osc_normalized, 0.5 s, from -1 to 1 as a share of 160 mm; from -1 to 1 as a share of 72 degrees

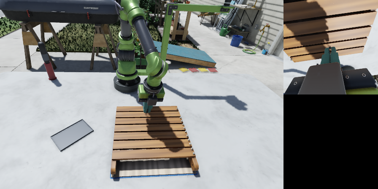R 350 87 111, -19 -7 -98, 7 -100 5, 6. Camera 838 10 551, -80 8 -60, 7 100 5

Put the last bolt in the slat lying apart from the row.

[-0.315, 0.627, -0.005, 0.009, -0.278, -0.183, 1.00]
